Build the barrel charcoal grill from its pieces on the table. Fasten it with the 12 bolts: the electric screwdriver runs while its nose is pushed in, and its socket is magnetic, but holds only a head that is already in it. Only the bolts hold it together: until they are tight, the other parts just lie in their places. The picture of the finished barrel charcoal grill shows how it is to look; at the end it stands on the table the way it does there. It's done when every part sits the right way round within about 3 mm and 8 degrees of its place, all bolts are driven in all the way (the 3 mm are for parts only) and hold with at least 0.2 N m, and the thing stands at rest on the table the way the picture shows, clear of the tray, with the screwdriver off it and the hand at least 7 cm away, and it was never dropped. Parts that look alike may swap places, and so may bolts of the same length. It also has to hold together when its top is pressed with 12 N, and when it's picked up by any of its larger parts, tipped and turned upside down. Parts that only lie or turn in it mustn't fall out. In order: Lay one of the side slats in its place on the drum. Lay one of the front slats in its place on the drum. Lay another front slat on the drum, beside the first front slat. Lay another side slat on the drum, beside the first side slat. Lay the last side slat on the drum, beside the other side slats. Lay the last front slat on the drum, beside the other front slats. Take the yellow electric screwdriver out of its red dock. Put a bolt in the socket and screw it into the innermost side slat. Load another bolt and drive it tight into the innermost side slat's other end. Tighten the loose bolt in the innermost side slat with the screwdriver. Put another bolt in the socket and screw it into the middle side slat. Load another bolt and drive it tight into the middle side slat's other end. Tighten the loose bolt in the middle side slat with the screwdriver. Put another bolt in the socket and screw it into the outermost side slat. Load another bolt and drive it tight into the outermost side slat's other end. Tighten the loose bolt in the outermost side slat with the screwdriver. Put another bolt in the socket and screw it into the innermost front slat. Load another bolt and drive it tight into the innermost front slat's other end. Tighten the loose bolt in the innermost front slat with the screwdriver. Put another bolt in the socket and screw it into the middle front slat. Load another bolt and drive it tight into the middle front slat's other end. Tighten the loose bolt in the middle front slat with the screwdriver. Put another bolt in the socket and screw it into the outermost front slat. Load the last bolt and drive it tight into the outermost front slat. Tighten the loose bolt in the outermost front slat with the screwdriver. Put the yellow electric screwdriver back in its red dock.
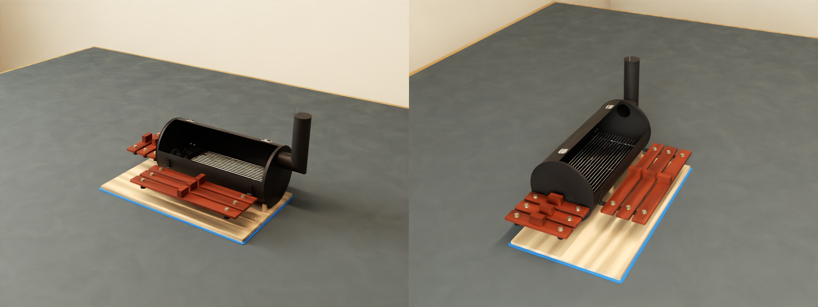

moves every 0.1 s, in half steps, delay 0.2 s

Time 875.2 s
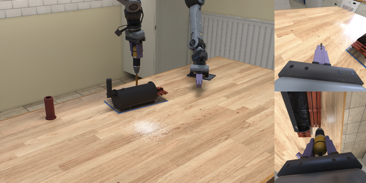C523 R500613634510599508436500577035e442507588 L577649621486543411401501517002e584555727

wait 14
R501502498
R501500498
R501496498
R501494498
R501492498
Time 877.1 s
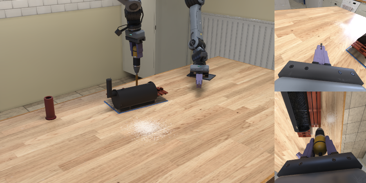C523 R500612634510599508436500577035e442506588 L577649621486543411401501517002e584555727

R501484498e501488496
R510468497498502499500
R520452497500504500500
R550452492502508501500
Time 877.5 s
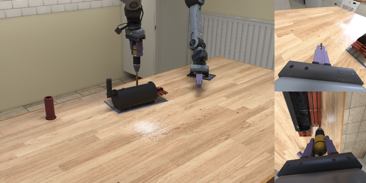C523 R501609633510599507436501577035e443505587 L577649621486543411401501517002e584555726

R579464484500514500500
R599476483500520500500e591498488
R604482483500524500500 Le503502503
R604484481500526500500
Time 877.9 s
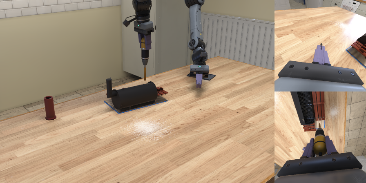C523 R516601631511599506445501583035e456503584 L577649621486543411401501516002e584555727

R604482481500526500500
R604480483498526499500
R602478482498526499500
R600476481500524500500
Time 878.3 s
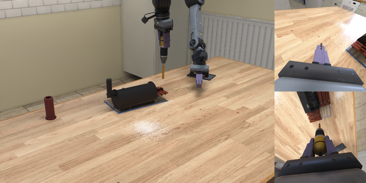C523 R539598627511599504463501593035e475503586 L577649621486543411401501517002e584555727

R600472481501524498500
R600470481499524497500e575484523
R599472483499522497500
R589490486500518500500
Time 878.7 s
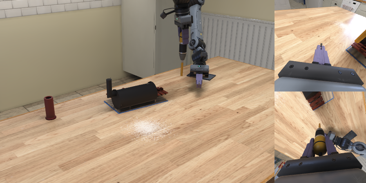C523 R562592623512599502481501598035e492501591 L577649621486543411401501517002e584555727

R573516488500514500500
R546530492499508497500
R517532496
R501524498
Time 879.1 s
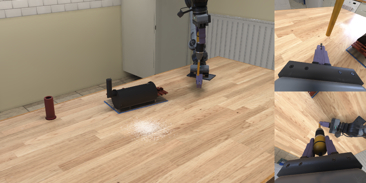C523 R578594621513599500491501600035e505502598 L578649621486543411401501517002e584555727

R498512499500500500500
R500504500
hold
hold
